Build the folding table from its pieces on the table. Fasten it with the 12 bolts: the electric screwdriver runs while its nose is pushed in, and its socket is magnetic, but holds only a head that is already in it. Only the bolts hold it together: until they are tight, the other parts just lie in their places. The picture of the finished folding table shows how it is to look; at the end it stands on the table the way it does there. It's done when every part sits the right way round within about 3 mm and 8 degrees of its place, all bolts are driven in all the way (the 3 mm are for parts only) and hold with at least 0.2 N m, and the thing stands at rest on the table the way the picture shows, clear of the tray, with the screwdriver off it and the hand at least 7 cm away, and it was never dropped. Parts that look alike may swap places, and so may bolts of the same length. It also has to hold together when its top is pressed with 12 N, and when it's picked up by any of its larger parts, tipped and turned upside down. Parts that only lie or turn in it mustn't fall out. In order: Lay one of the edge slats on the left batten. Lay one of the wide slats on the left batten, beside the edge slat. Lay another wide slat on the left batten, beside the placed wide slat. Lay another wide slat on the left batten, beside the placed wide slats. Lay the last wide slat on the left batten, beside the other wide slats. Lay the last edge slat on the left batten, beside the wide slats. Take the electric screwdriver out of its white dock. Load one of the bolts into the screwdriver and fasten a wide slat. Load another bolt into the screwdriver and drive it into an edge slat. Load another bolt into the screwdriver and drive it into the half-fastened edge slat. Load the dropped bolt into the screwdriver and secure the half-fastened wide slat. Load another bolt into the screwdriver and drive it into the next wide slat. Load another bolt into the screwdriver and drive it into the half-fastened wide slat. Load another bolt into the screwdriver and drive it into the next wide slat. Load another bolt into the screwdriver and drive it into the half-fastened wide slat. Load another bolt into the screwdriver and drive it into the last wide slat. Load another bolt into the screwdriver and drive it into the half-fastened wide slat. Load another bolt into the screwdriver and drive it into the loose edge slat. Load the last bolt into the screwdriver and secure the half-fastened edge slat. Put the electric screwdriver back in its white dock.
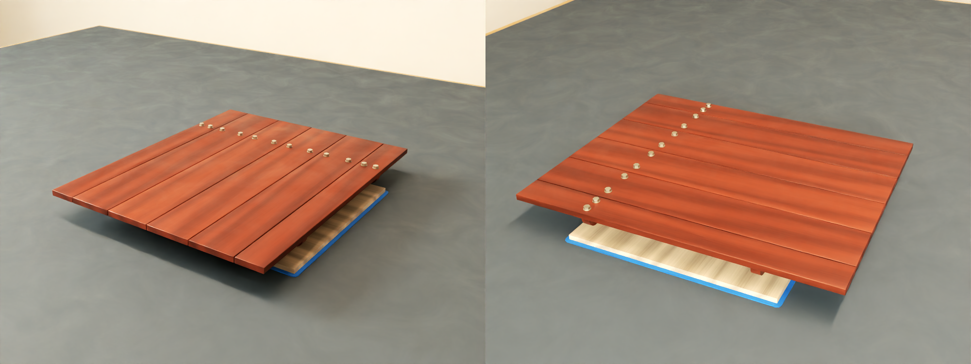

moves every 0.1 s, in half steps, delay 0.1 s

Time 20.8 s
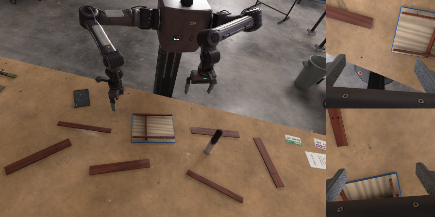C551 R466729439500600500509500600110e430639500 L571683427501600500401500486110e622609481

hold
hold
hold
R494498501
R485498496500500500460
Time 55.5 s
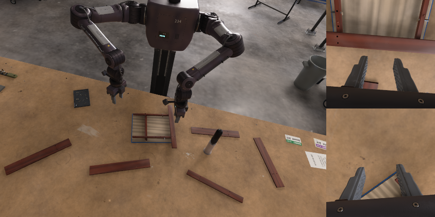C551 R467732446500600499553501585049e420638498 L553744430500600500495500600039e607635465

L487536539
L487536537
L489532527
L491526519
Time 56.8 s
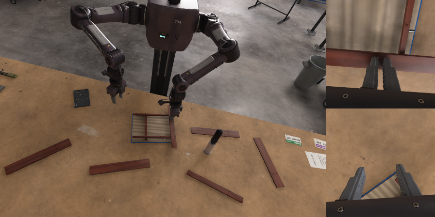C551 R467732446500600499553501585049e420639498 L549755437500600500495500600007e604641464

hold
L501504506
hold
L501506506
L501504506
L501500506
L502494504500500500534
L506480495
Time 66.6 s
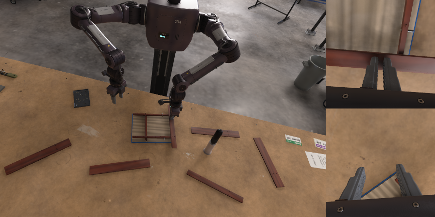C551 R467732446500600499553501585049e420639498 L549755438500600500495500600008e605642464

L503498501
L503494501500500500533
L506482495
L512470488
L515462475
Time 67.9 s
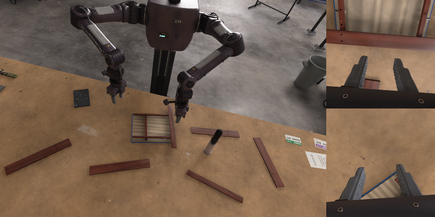C551 R467732446500600499553501585049e420638498 L554740426500600500495500600041e607633465

hold
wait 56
L507498501498500501537
L521496501
L542492500500502500500
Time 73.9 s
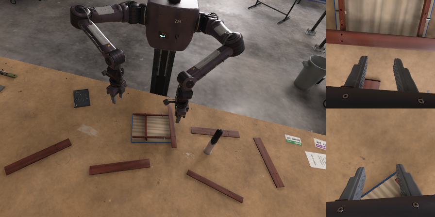C551 R467732446500600499553501585049e420638498 L556740426499600499495501600042e609632466

L567490497
L586488495500502500500e562506519
L599486495500502500500
L607484496500504500500e572510530
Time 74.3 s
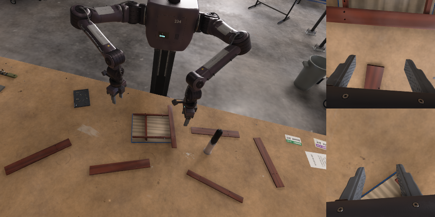C551 R467732446500600499553501585049e420639498 L574738424500600500496500600078e622632470

L605484497
L601488499500502500500e557510533
L594486498499504498500e552512531
L592486499
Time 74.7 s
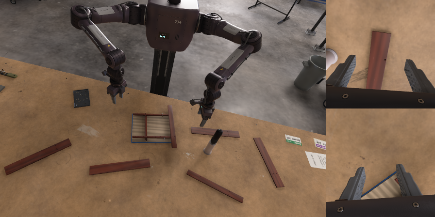C551 R467732446500600499553501585049e420639498 L596734423500600499499501600078e637634479

L595486500500502500500
L597486499500504500500
L600486497
L598486498499502498500
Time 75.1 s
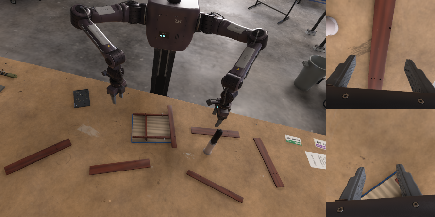C551 R467732446500600499553501585049e420638498 L618732422500600499502501600078e646634487

L590486500499504498500
L575486500
L551490500
L527496501
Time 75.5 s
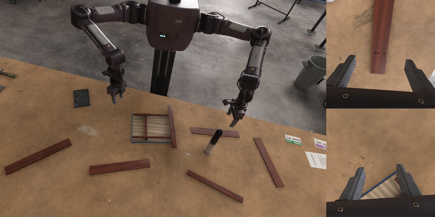C551 R467732446500600499553501585049e420638498 L634729422500600499503501600078e650634492

L509498500
hold
hold
hold
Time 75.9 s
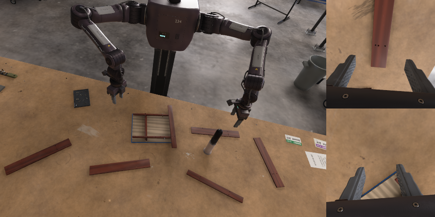C551 R467732446500600499553501585049e420638498 L636729422501600499503501600078e650634492

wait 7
L499498503500500500492
L495506503
L488520503
L475540503
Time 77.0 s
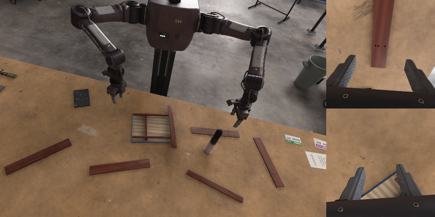C551 R467732446500600499553501585049e420638498 L635731422501600499503501600071e650635491

L464558504500502500500e484534475
L455574503
L448584502500500500500
L454578502
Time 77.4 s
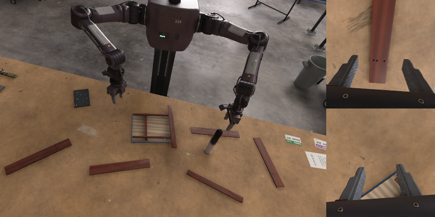C551 R467732446500600499553501585049e420639498 L625748422501600500504500600070e646643485

L464566504500500500500
L479550503
L491538504
L497526504
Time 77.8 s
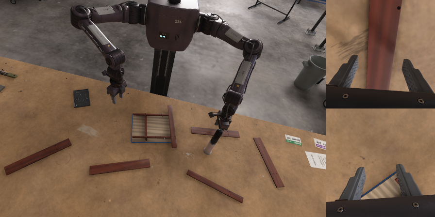C551 R467732446500600499553501585049e420639498 L620759422501600500504500600070e642649481

L499518503
L500512500
L501508502
L502504504
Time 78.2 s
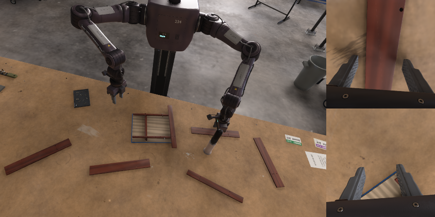C551 R467732446500600499553501585049e420639498 L620764422501600500504500600070e641651480

L502502504
hold
hold
L499498503500500500471
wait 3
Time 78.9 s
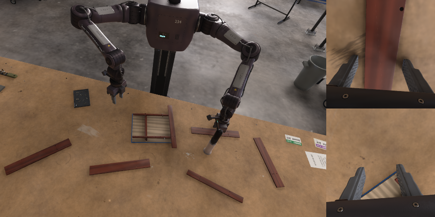C551 R467732446500600499553501585049e420639498 L620764422501600500504500600069e641651480

hold
hold
hold
hold
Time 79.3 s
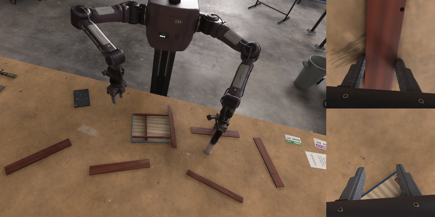C551 R467732446500600499553501585049e420639498 L620764422501600500504500600047e641651480

L501500502500500500493
L501500502500500500504
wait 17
R501498502500500500519
R504498500500496496500 L501494502
R513498499500492491500 L501486502
R523498498498482481500 L495472504499502503500
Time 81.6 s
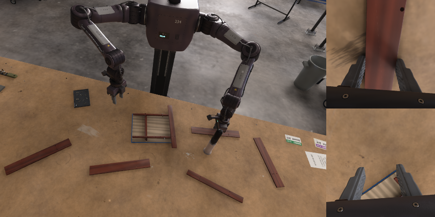C551 R468732446503600500551499586056e419639499 L620763422501600500504500600047e641651481

R533498495494472472500 L488458508499504507500
R544498495490466465500 L473446508501510515500
R549496492488462461500 L456438510500516524500
R552494489485460458500 L439436515498524534500
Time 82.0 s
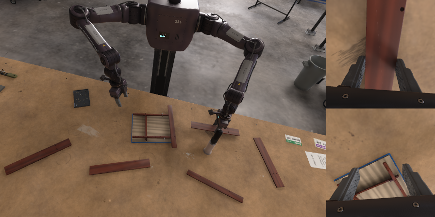C551 R479731443532595497522495597068e416642503 L613751424486599500514502599047e646646485

R556492487482460457500 L423432519494530545500
R555490490478462457500 L416428519492530550500
R556490492474462455500 L414428520492530553500
R554490492471464456500 L414428518487530552500
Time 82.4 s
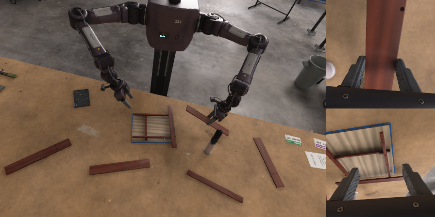C551 R490730441559581497495508600068e414647507 L597737428455589501532514594047e653645493

R552488489468468455500 L417430517484528550500
R552486489466470456500e504522494 L421434519483524548500e513504518
R555488490462474456500 L420440522482522546500
R556488492460478457500 L414452523480520547500
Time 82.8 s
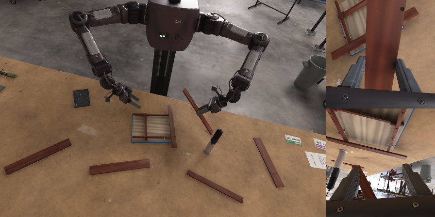C551 R502727438583556495480538590068e414652506 L579723431427568503539539583047e657646499

R554488492460480457500 L406466526478518548500
R550486490458482458500 L403480528476516549500
R546486490459488460500 L401492529474512548500
R542486491460492461500 L403496528475510545500
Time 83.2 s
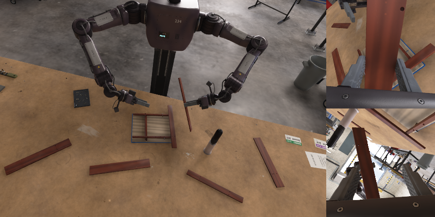C551 R514724435598521495488573568068e418662503 L554718438406534504528569567047e656655499

R540488495461494463500 L404496527476508542500
R530490497469496471500 L412498524477504540500e469556472
R519494498480498481500 L421498524479502536500
R511496499490500489500 L439498520485502529500
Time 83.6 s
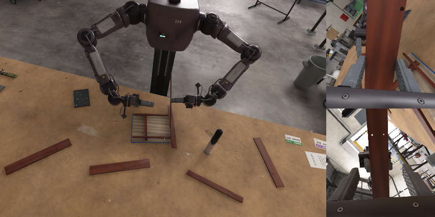C551 R520722434600502496500586552068e422673501 L538717442401510504511583554047e650667494

L456500514490500520500
L475500507493500512500
hold
hold
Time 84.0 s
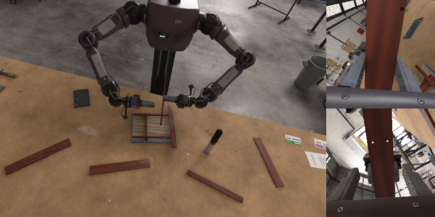C551 R520722434600500495502586550068e423674501 L531717444400500504502587550047e647672492

hold
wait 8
R505500502
R512500503
R523502502497498499500
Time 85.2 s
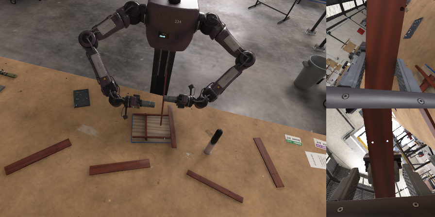C551 R521722434600500495502586551068e423674500 L531717444400500505502587550047e647672492

R533502500
R537502498500498500500
R536500501e523506478
R529500502
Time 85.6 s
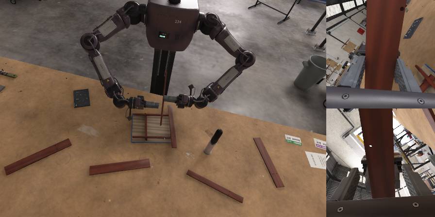C551 R528723434600500497502587550068e427676497 L531717444400500505502587550047e647672492

R521498501499500498500 L500500504
R510498502
R506498504
R504498503
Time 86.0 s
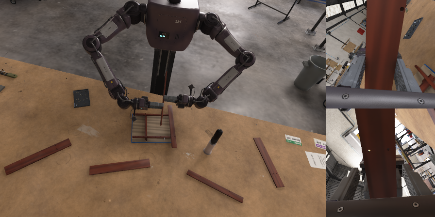C551 R532723434600499497503587550068e429676496 L531717444400500505502587550047e647672492

hold
R501498502500500500473
hold
hold
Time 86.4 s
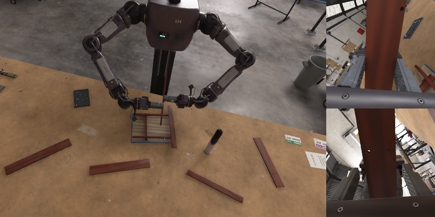C551 R533723434600499497503587550055e429677496 L531717444400500505502587550047e647672492

hold
hold
R499498503
hold
R499498503500500500493
R499498503500500500504
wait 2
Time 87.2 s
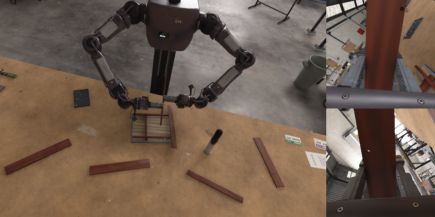C551 R533723434600499497502587550047e429676496 L531717444400500505502587550047e647672492

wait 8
L501498502499498498521
hold
L501500502500500500500
hold
hold
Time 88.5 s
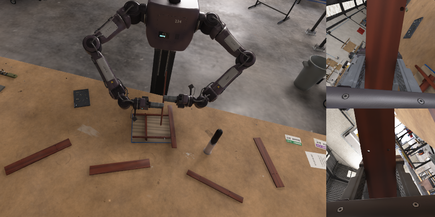C551 R533723434600499497503587550047e429677496 L531717444400500504502587550054e647672492

hold
hold
hold
L503498501
L511498499
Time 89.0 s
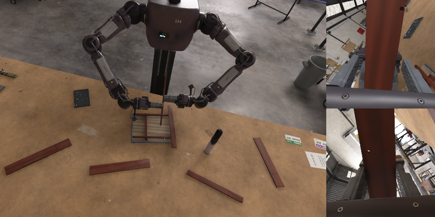C551 R532723434600499497502587550047e429676496 L532717444400500504502587550068e647672492

L520498500
L533498500
L542498500
L534498502
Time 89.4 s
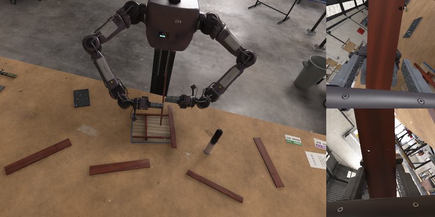C551 R532723434600499497502587550047e429676496 L537717443400500504502587550068e650670495

L523498502
hold
hold
hold
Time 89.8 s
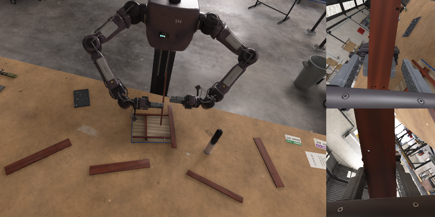C551 R533723434600499497502587550047e429676496 L541717443400500504502587550068e651670496

hold
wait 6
R500502500498500505500 L507500501
R503506496496500511500 L518500500499500498500
R509512491492498521500 L533502500500500491500
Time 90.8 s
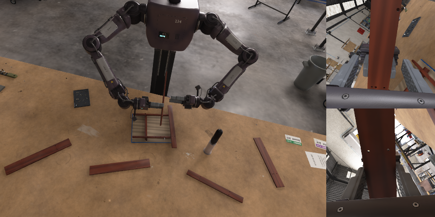C551 R533724434600502497500587549047e429675495 L543718443400500504502587550068e652669497

R514520487487496537500 L549506501500500480500
R515526480483494548500 L560514501498500468500
R514530478483492552500 L564518499498500453500
R514532478482490555500 L561522498498500444500
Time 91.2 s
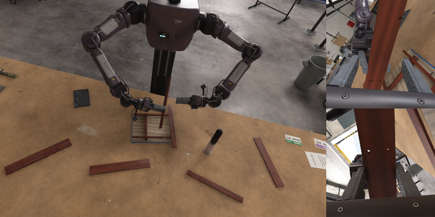C551 R536729430595530499473588539047e432663486 L554720443402520504519585549068e657659501

R511530477482488555500 L561522498498502439500
R508530474482486557500e569428445 L561522498497502437500e501446493
R506530475483484559500 L561520498497500437500
R506528475486482560500 L561520498498500439500
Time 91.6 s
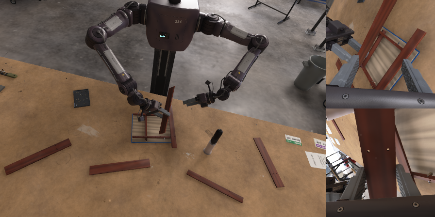C551 R539738423570571501430568521047e447647475 L570726441425566503559565547068e659647502

R506524475488482559500 L564518499497502437500
R504528476490480558500e628472467 L568520499496502435500
R504528476491478557500e638496475 L572518497498500435500e468462455
R504526480494480549500e634516488 L568516499497500437500
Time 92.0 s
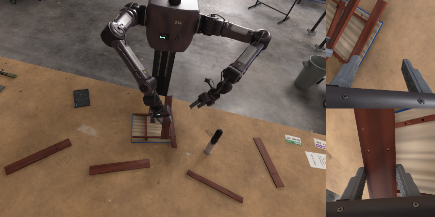C551 R540743417537593502407537505047e474640468 L583729441458591501581537546068e654639496

R505524487496484539500e615530499 L560514501497500442500
R504524494499488527500 L547508500498500453500
R501528502500494513500e555544505 L529504502498500468500
R501524502500498504500 L515498499498500481500e478490477
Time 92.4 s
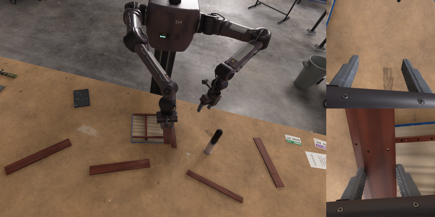C551 R541749414510599502401510493047e492646468 L597732440497600500589503546068e648633488

R498522505 L504500503
R501512506
L498496501
hold
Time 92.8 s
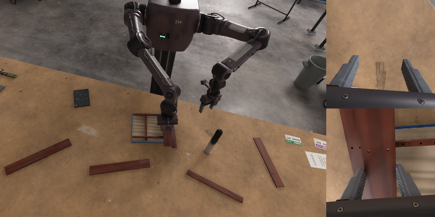C551 R541752414510600502401510493047e493649468 L598732440500600499589500546068e647634488

hold
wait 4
R497498504
R497500504
R496504502e510520502
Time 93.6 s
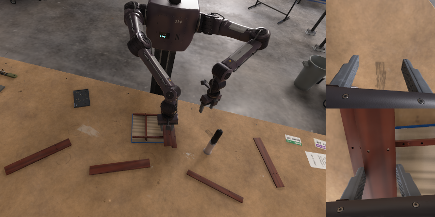C551 R541753414510600502401510493047e493650468 L598732440500600499589500546068e647634488

R496508502
R495510504
R497508504500502500500
R497506504
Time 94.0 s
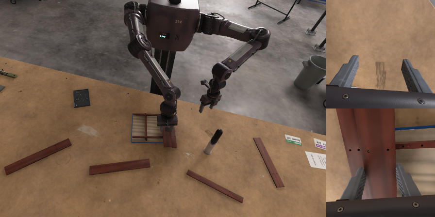C551 R541755414510600502401510494047e494653469 L598732440500600499589500546068e647634488

R497504504
R497502504
hold
hold
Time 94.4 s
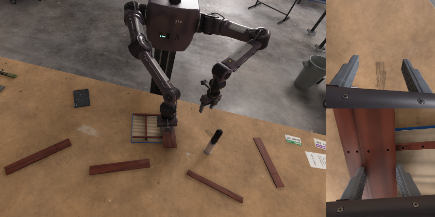C551 R541756413510600502401510494047e494653469 L598732440500600499589500546068e647634488

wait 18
R498498505500500500515
R498498505500500500513
hold
hold
hold
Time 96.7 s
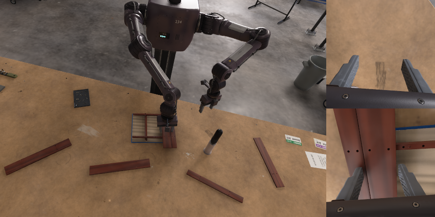C551 R541756414510600503401510494060e494653469 L598732440500600499589500546068e647634488

R497492504
R497486504500502500500
R496476506500512500500
R494470511501524502500
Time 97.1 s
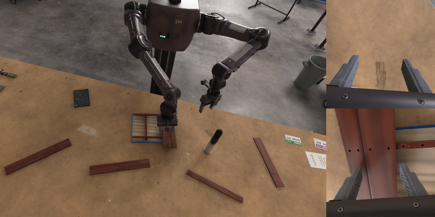C551 R541754414509600502401510496060e493651468 L598732440500600499589500546068e647634488

R492466515504546503500
R491466519504566505500
R487472524505584506500
R486476526505598506500
